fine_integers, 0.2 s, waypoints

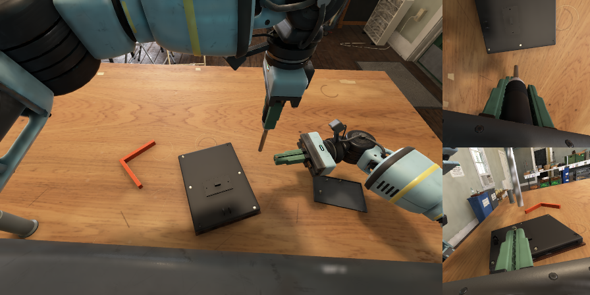R 458 -137 133, -18 98 -8, 98 18 0, 2. L 464 -81 283, 0 0 -100, 100 0 0, 31. Base. Head 3 54. Camera 181 4 557, 59 3 -81, 5 -100 0
45803,-13723,13341,-11244,-13523,-10385,209,46443,-8076,28295,-22158,-22197,-19,3070,0,0,0,509,9407

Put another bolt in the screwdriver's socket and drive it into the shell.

45404,-11076,13106,-11300,-13466,-10312,439,46553,-9328,27936,-22086,-22302,-62,162,-39,-27,-1,462,9416
